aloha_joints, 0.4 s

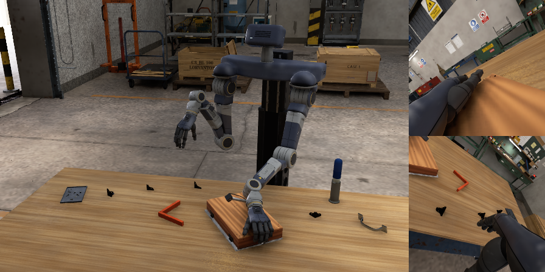R joints 15 5 20 142 21 -114 -22, 321 -283 169, 0 0 -100, 100 0 0, 96, tips 15 -12 123, 21 106 124, 4 106 125, -13 107 122, -28 104 102. L joints -3 38 -3 42 -65 -39 85, 723 280 9, 45 23 -86, -66 -57 -49, 0, tips 65 -96 80, 23 -80 105, 5 -84 112, -13 -78 106, -32 -69 91. Torso joints 556. Base. Camera 1945 825 946, -79 -49 -35, -53 85 -1
[-0.046, 0.657, -0.045, 0.731, -1.130, -0.688, 1.476, 0.00, 0.065, -0.096, 0.080, 0.023, -0.080, 0.105, 0.005, -0.084, 0.112, -0.013, -0.078, 0.106, -0.032, -0.069, 0.091, 0.271, 0.084, 0.348, 2.477, 0.364, -1.985, -0.380, 1.00, 0.015, -0.012, 0.123, 0.021, 0.106, 0.124, 0.004, 0.106, 0.125, -0.013, 0.107, 0.122, -0.028, 0.104, 0.102, 0.556, 0.000, 0.000, 0.000]

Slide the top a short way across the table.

[-0.093, 0.604, -0.047, 0.816, -1.114, -0.746, 1.464, 0.00, 0.064, -0.095, 0.081, 0.023, -0.081, 0.105, 0.005, -0.085, 0.111, -0.013, -0.078, 0.106, -0.032, -0.068, 0.091, 0.273, 0.083, 0.351, 2.478, 0.367, -1.985, -0.382, 1.00, 0.015, -0.012, 0.123, 0.021, 0.106, 0.124, 0.004, 0.106, 0.125, -0.013, 0.107, 0.122, -0.028, 0.104, 0.102, 0.556, 0.000, 0.000, 0.000]
